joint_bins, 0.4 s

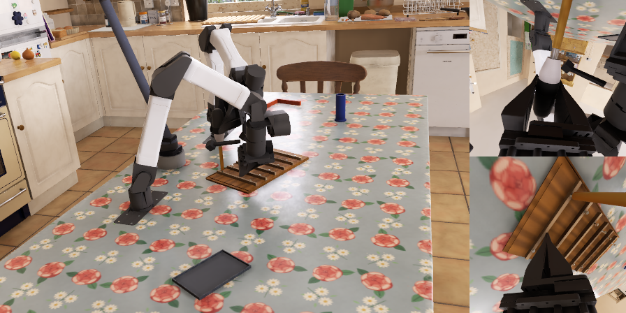R joints 29 20 105 55 68 2, 292 -94 791, -17 33 -93, -43 82 37, 0. L joints 45 1 127 -10 22 -26, 215 -71 921, -43 -89 -17, 90 -44 1, 36. Camera 767 -1321 1389, -34 86 -38, 94 34 -7

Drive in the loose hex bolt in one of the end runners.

128 128 128 128 128 128 0 129 128 130 124 133 131 89
